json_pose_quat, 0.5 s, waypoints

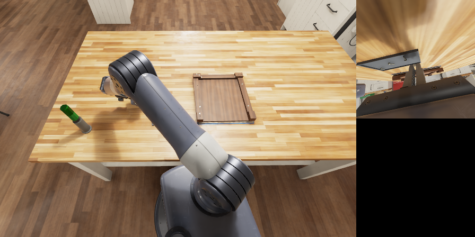R 545 151 799, 0 -76 -65, 100 4 -4, 6. Base. Camera 8 140 1480, 50 -11 -86, -22 -98 0
{"arm": {"position": [0.545, 0.151, 0.799], "rotation": [0.288, 0.623, 0.661, -0.305], "gripper": 0.006}, "base": [0.000, 0.000, 0.000]}

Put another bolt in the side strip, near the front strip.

{"arm": {"position": [0.556, 0.066, 0.836], "rotation": [0.027, 0.674, 0.686, -0.274], "gripper": 0.000}}
